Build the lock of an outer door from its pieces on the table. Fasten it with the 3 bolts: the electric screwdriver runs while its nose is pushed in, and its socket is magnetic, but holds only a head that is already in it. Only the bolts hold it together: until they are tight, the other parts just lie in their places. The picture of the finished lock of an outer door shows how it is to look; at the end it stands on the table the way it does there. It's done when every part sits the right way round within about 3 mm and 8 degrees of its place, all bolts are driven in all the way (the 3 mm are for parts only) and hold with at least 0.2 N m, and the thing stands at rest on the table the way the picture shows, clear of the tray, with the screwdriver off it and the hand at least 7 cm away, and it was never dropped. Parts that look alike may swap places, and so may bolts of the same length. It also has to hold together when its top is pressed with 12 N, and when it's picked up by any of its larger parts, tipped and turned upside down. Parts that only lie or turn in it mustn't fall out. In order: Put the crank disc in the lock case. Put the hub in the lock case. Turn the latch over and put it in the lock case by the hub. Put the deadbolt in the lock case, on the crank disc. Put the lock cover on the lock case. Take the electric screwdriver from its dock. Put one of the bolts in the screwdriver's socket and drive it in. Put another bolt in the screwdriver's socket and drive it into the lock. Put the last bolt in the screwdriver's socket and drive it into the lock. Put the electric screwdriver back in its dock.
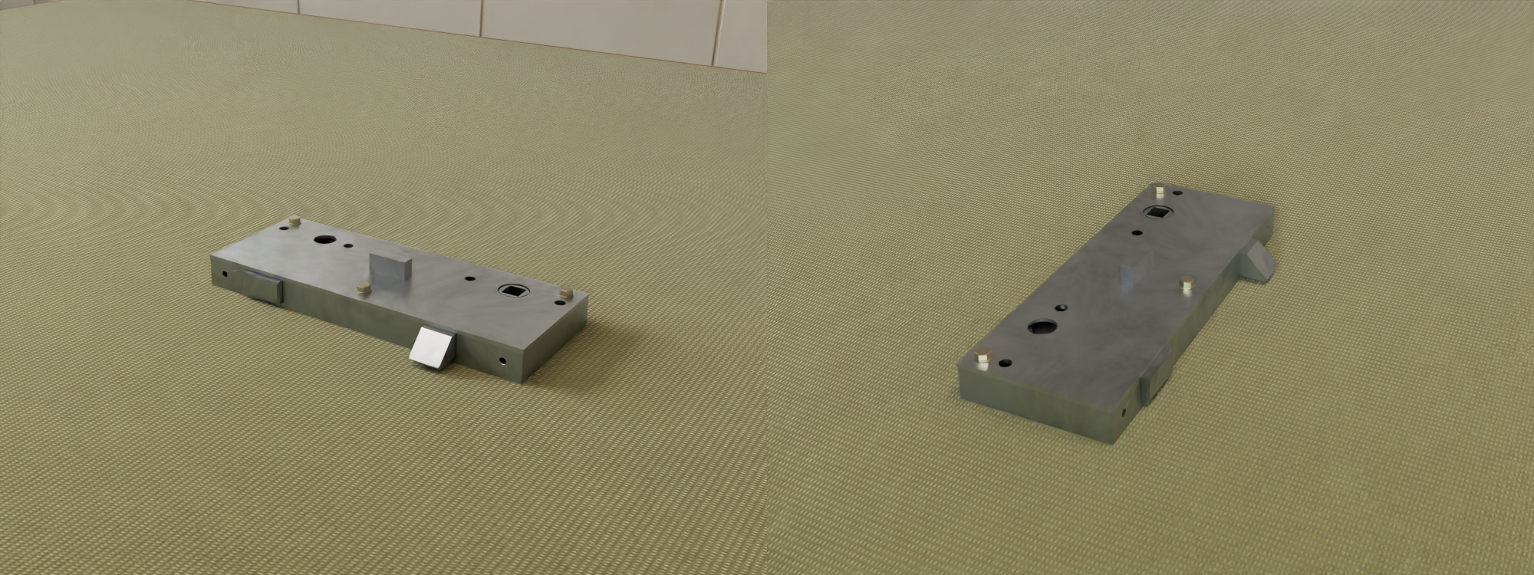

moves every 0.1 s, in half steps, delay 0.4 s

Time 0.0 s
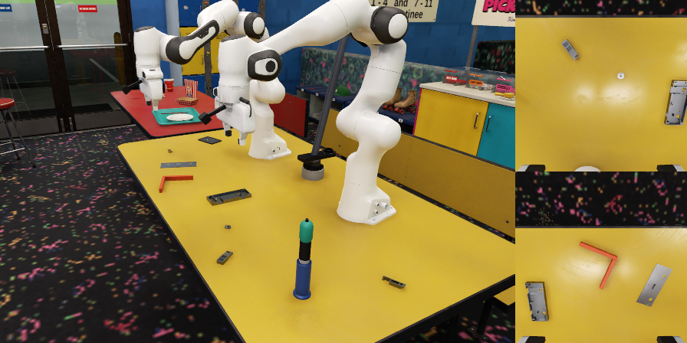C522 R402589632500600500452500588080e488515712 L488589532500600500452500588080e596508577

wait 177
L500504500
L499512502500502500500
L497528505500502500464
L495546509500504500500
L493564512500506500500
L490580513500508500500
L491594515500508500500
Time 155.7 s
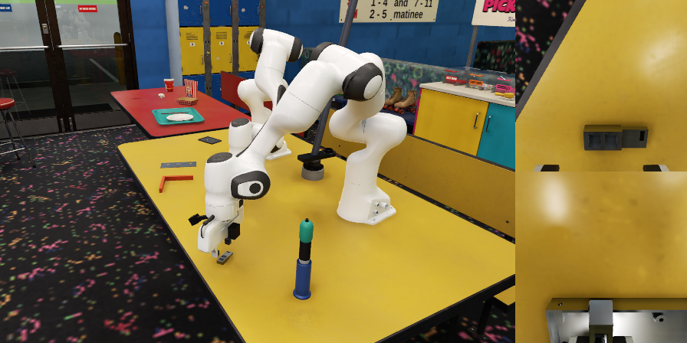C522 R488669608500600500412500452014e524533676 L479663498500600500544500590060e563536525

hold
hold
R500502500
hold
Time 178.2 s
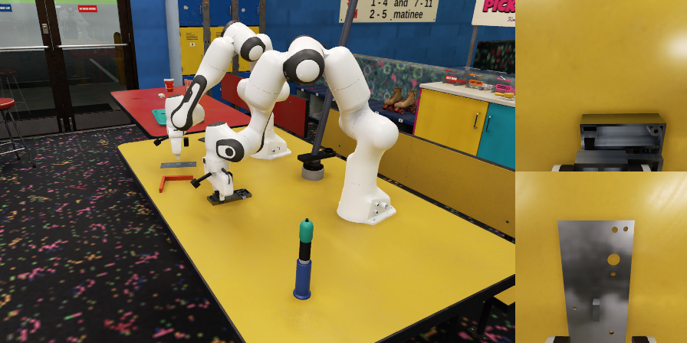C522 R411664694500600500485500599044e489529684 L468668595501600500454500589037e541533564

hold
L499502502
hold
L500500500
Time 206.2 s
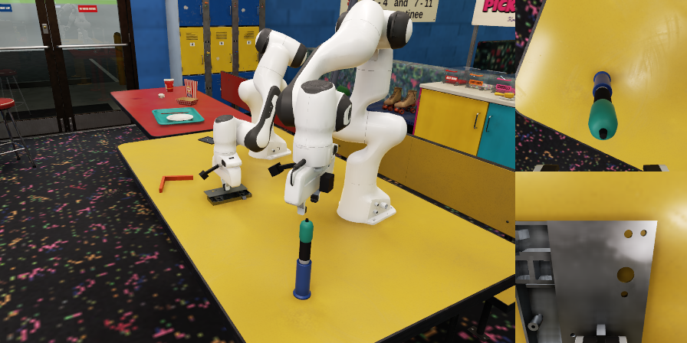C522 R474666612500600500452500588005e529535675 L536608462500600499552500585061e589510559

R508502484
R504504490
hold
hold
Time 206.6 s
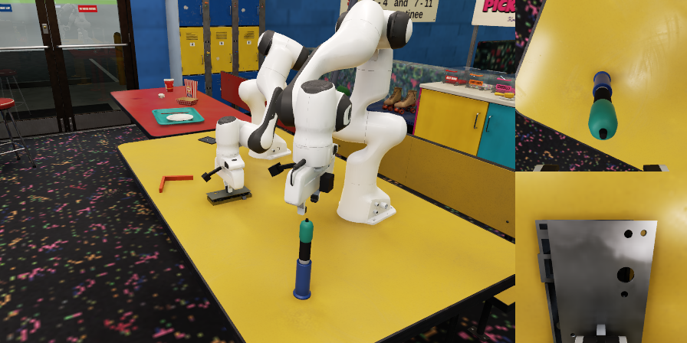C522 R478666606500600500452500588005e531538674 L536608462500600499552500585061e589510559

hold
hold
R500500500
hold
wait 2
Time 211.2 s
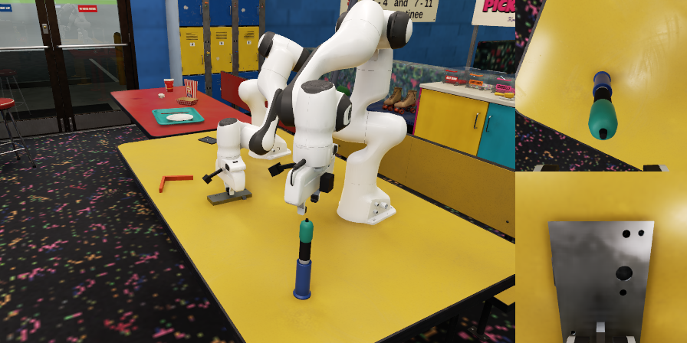C522 R478667604500600500453500588022e531539673 L536608462500600499552500585061e589510559

R477504491
R477506491
R482510491
R490512494
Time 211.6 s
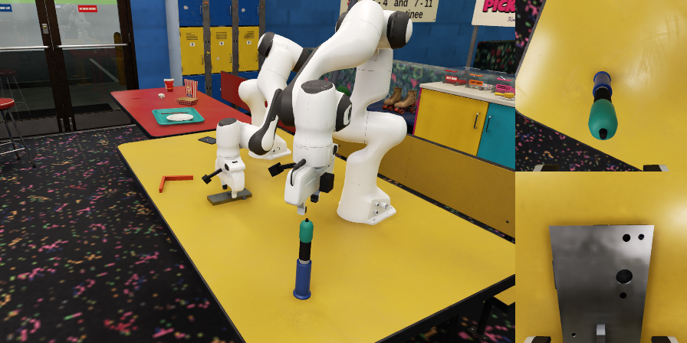C522 R477667604500600500453500588076e531539672 L536608462500600499552500585061e589510559

R495514497
R500512500
R499508502
R500504500
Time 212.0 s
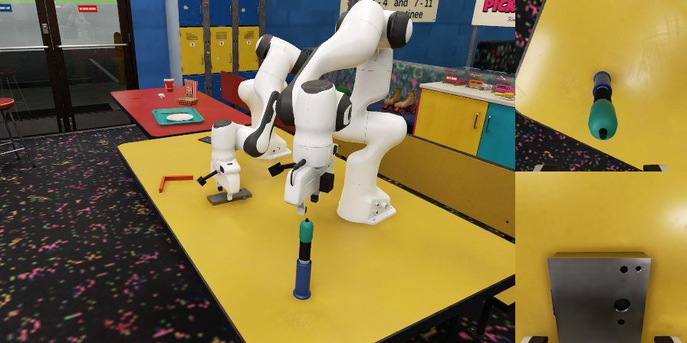C522 R473669602500600500453500588076e529542670 L536608462500600499552501585061e589510559

hold
hold
hold
R500500500502500501494
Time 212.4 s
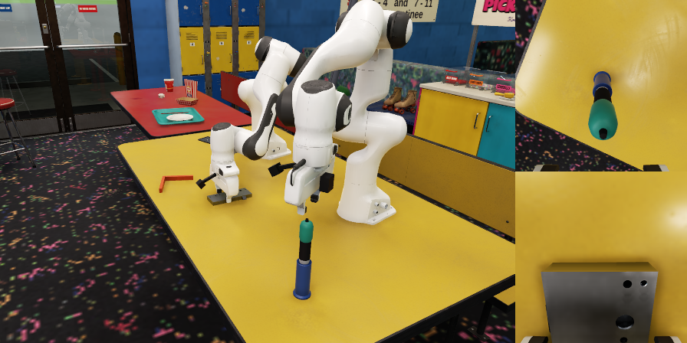C522 R473671602500600500453500588076e528543668 L536608462500600499552501585061e589510559

hold
hold
R500500500500500500494
hold
R500500500500500500494
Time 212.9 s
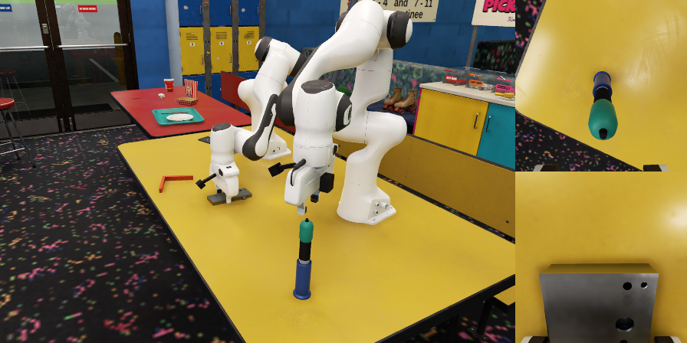C522 R472671602500600501453499588076e529544668 L536608462500600499552500585061e589510559

hold
R499500502500500500494
hold
hold
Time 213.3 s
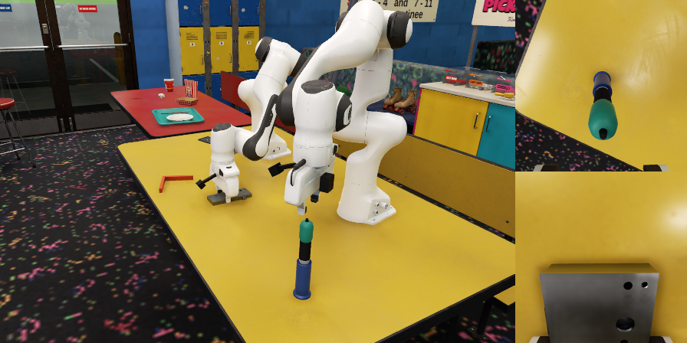C522 R472671602500600501453499588065e529544668 L536608462500600499552500585061e589510559

hold
hold
hold
hold
R499500502500500500514
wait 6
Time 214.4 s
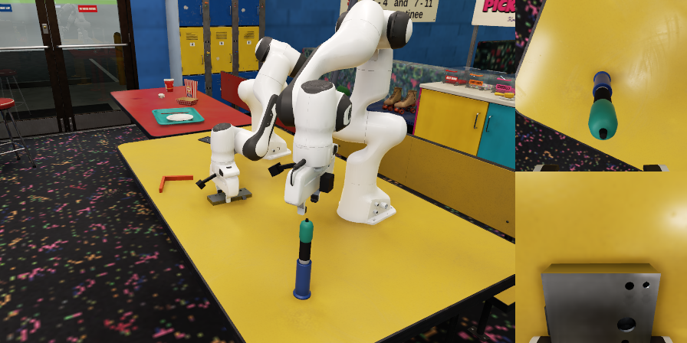C522 R472671602500600501453499588072e529544668 L536608462500600499552500585061e589510559

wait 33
R501494498
R501488498
R501478498e508490510
R499472502
R496464502500498500500
R489460510500496500500
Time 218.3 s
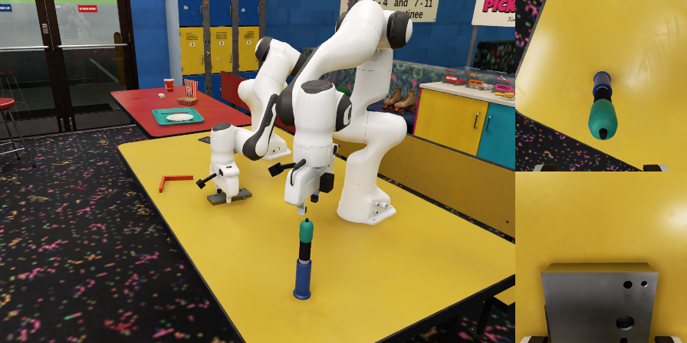C522 R472671602500600501453499588077e529544668 L536608462500600499552500585061e589510559

R478462517500492500500
R463472529500488500500
R443482543500482500500
R432490554500476500494e466482510
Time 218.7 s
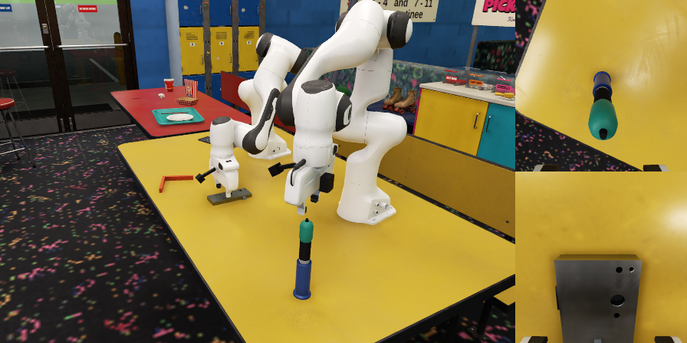C522 R472664602500600500452500588077e529540671 L536608462500600499552500585061e589510559

R424496559500474500500
R421498560500474500500
R419498563500474500494
R421498564501474498500e458492507
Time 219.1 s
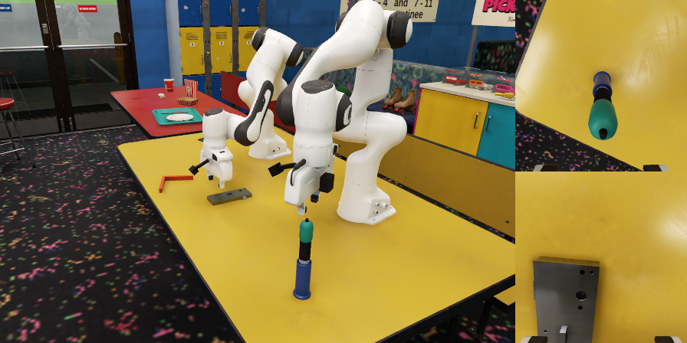C522 R463659609500600500442500582077e525534675 L536608462500600499552500585061e589510559

R424498566500474500494
R428496568500474500500
R436496573500474500494
R444498580502474501500
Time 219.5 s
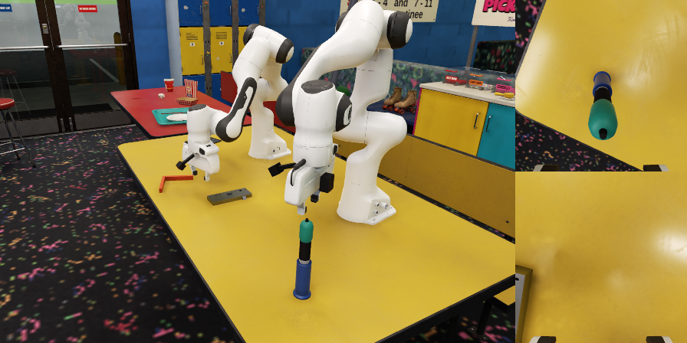C522 R446658623500600500427500568065e516531677 L536608462500600499552501585061e589510559

R450498585502474501494e468486522
R455498589500476500500
R458496592500476500494
R458496592500474500500e469486528
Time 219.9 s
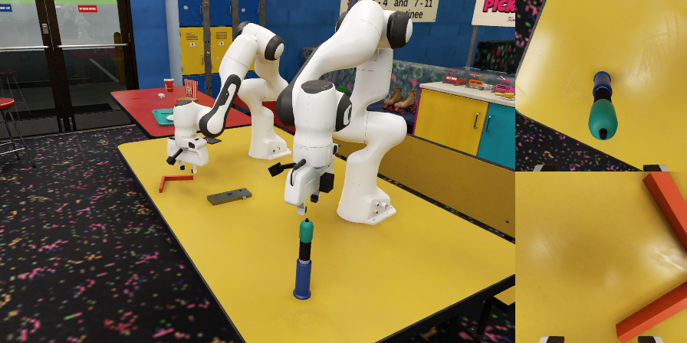C522 R431658638501600500414501552053e506529680 L536608462500600499552501585061e589510559

R459498590500474500494
R458498592500474500500
R460496593500474500494
R461498591502474501500
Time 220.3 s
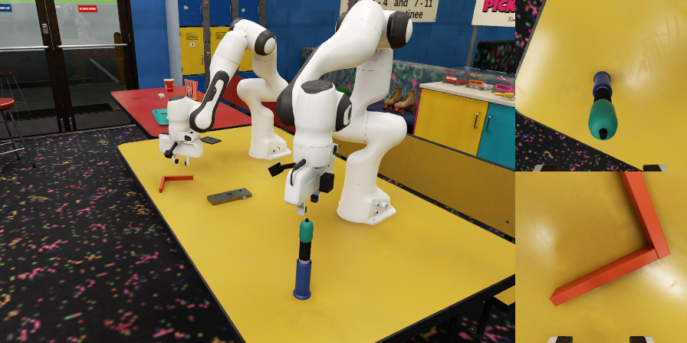C522 R420657659500600500405500531041e497524687 L536608462500600499552500585061e589510559

R461498591502474501494e471496524
R462496592500474500500
R470496594500476500494
R481498596500474500500
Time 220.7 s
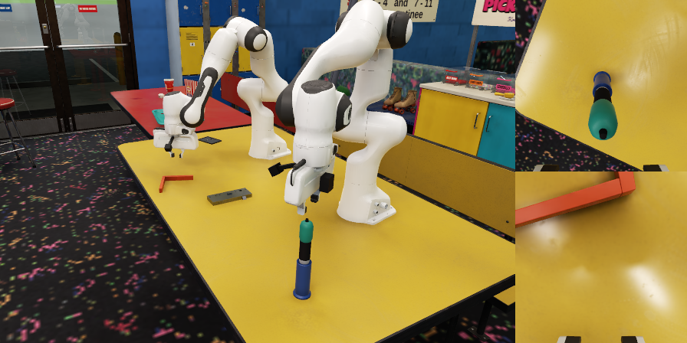C522 R413656676500600500401500513029e491523692 L536608462500600499552500585061e589510559

R495498596500474500497e485490536
R506496597500474500500
R512496599502474501500
R514498603502474501500
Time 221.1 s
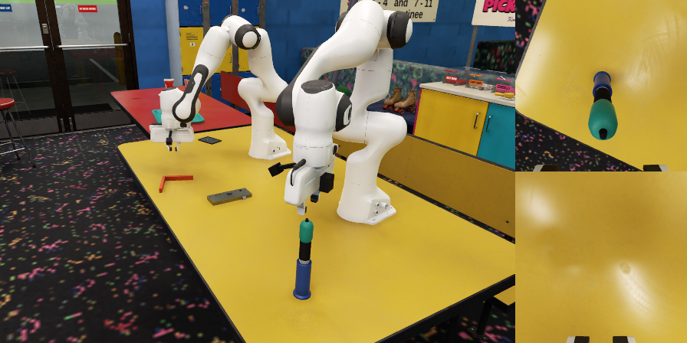C522 R405656699500600500400500491016e484521701 L536608462500600499552500585061e589510559

R517498599500474500500
R518498598500474500500
R518498598501474498500
R517496599501474498500
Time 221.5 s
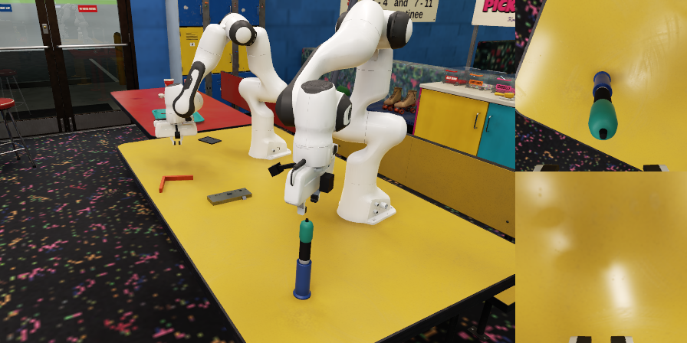C522 R407655717500600500404500473013e482518708 L536608462500600499552500585061e589510559

R521496600500476500500e498496534
R525498597500476500500
R531498594500474500500
R539496590500474500500
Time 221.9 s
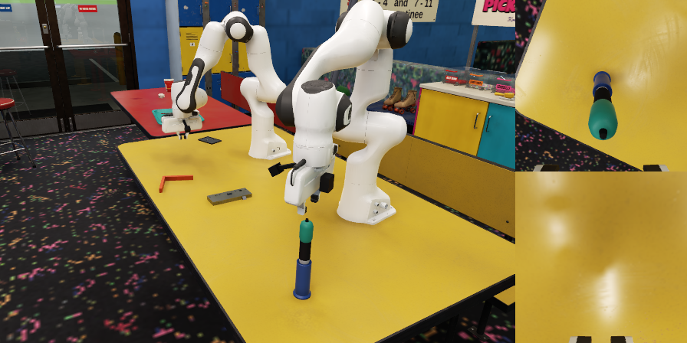C522 R411654741500600500413500451013e481516721 L536608462500600499552500585061e589510559

R549496584502474501500
R558496582503474499500
R561496580501474498500
R562498575500476500500
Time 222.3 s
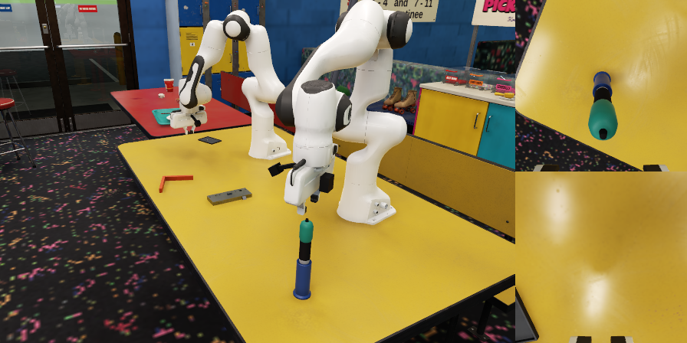C522 R416654759500600499422500437013e481515726 L536608462500600499552500585061e589510559

R554498566500480500500
R544500555500482500500
R530500542500486500500
R521500527501492498500
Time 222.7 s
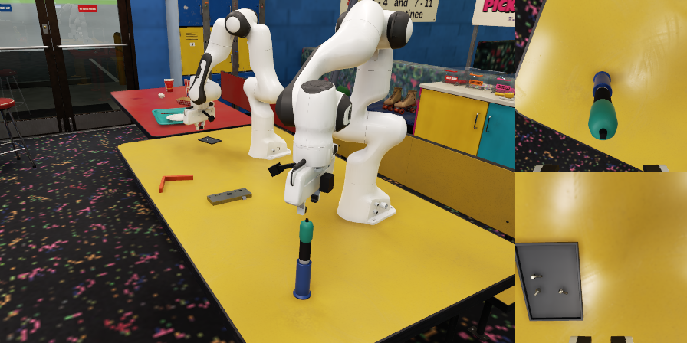C522 R428653776500600500437500422013e486512737 L536608462500600500552500585061e589510559

R509500512
hold
R499500502
hold
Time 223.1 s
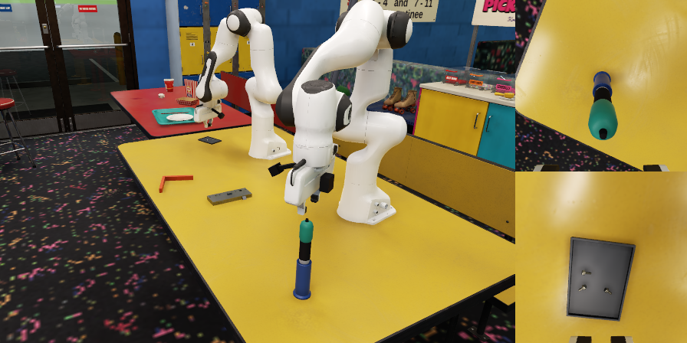C522 R437653787500600500447499415013e490512742 L536608462500600499552500585061e589510559

R500500500
hold
hold
hold
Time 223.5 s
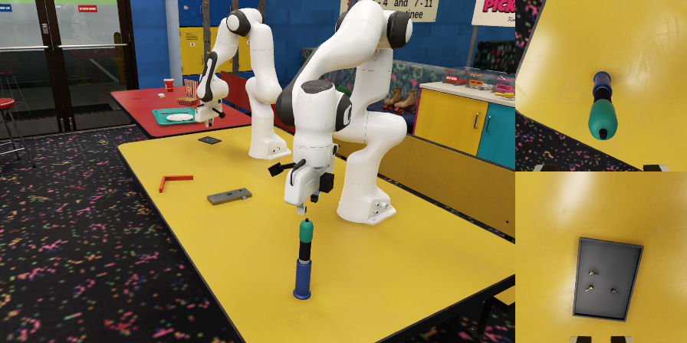C522 R438653788500600500448500415013e491512743 L536608462500600499552500585061e589510559

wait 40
L498506499
L497512501500500500492
L498522503
L500528504
L500536504
L500540504
L501538503
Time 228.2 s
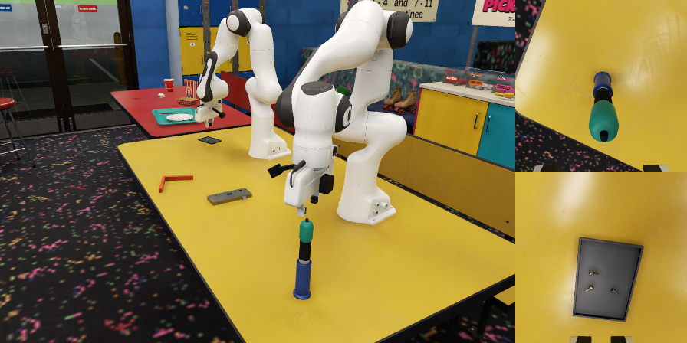C522 R438653788500600500448500415013e491512743 L536609462500600500552500585058e589511558

L500536500
L500536500
L500534500
L500528500
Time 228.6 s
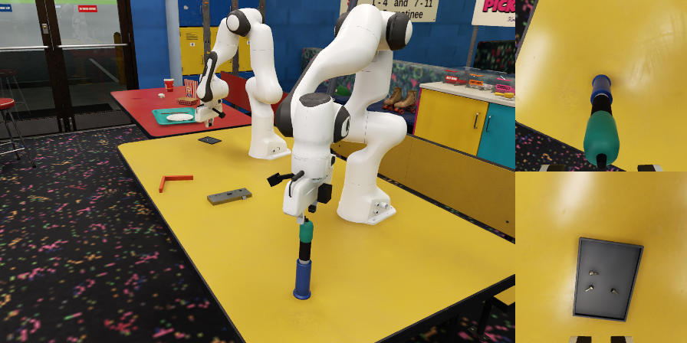C522 R438653788500600500448500415013e491512743 L535616463500600500552500585053e588511556

L500518500
L500512500
hold
hold
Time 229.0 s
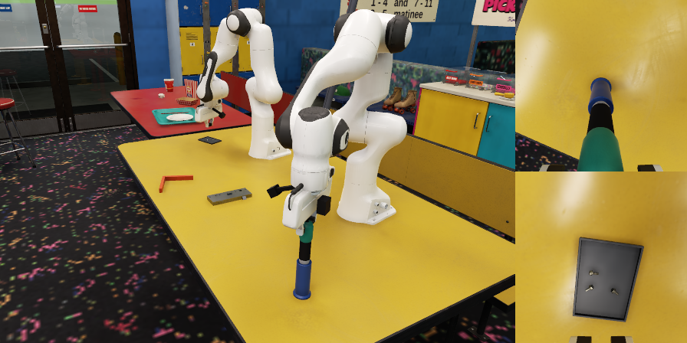C522 R438653788500600500448500415013e491512743 L535624463500600500552500585053e586513552

hold
hold
hold
hold
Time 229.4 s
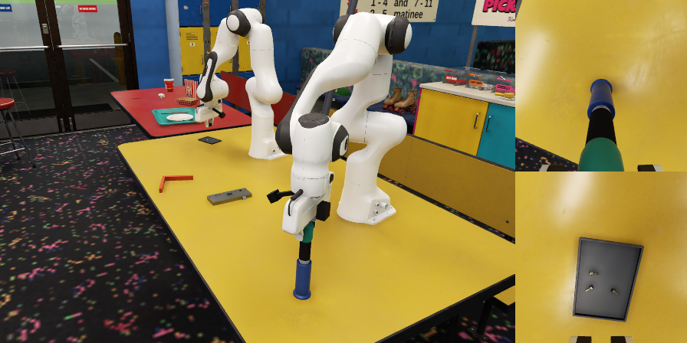C522 R438653788500600500448500415013e491512743 L535627463500600499552500585053e586513550

hold
L500500500500500500460
L500500500500500500460
L500500500500500500460
hold
L500500500500500500462
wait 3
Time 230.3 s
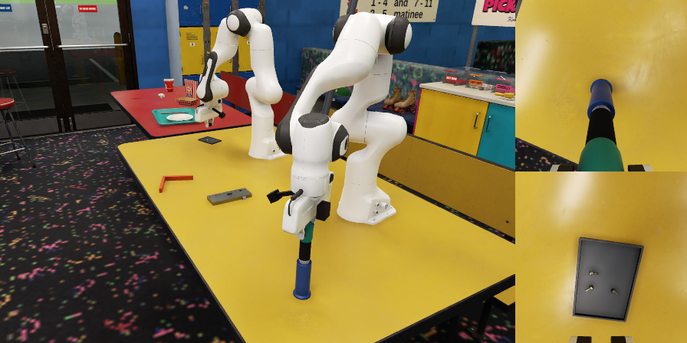C522 R438653788500600500448500415013e491512743 L535627463500600499552500585035e586513550

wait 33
R500500500500506500500
R500502500500514500500
R501504498500526500500
R504506498500540500500
R507508497500554500500e482504484
R507510497500568500500
R505510496500574500500
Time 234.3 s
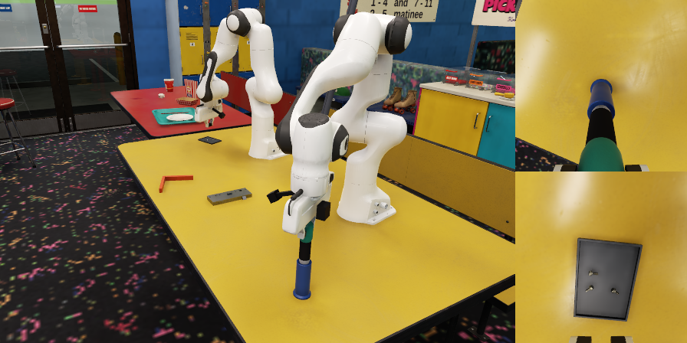C522 R438653788500600500444500417013e490512743 L535626463500600499552500585035e586513550

R507510497500576500500
R507510497500578500500
R508510495500578500500e475508475
R506510494500578500500
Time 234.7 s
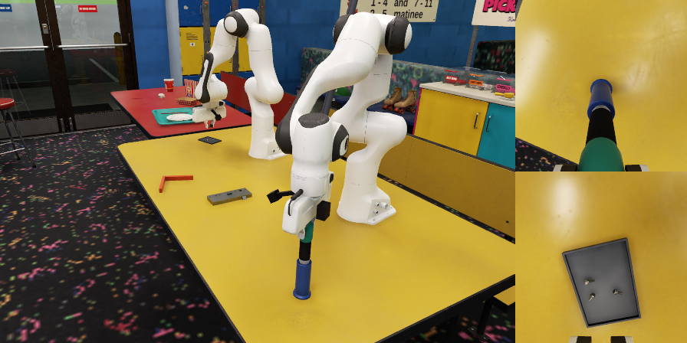C522 R439654787500600500416500445013e487513740 L535626463500600499552500585035e586513551

R505510496501576498500
R505512496501572498500
R505514496500564500500
R506520499500552500500
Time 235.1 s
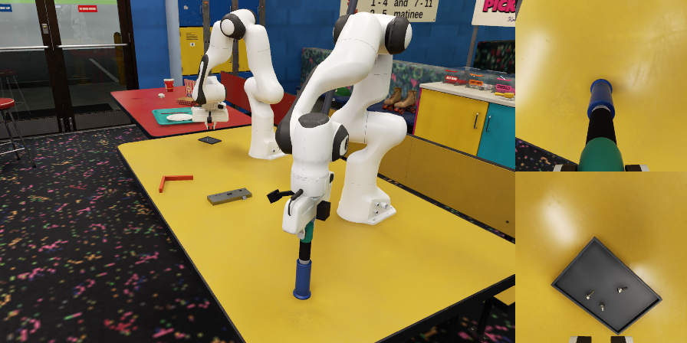C522 R440656786500600500400500501013e482514736 L535626463500600499552500585035e586513550

R504526500500538500500e458522484
R503530499500524500500
R500528500500512500500
R500522500
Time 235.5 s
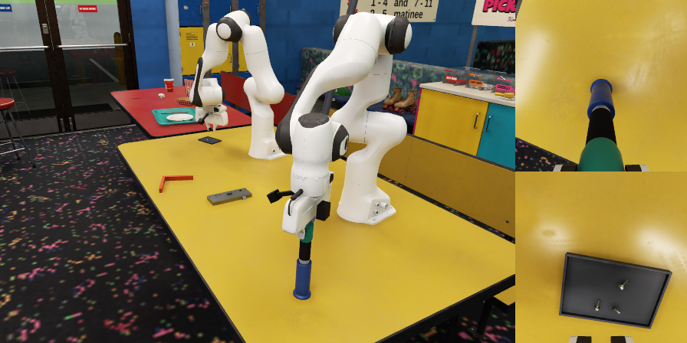C522 R442659786500600500415500553013e477516731 L535626463500600499552500585035e586513551

R500516500
R500508500
hold
R500500500
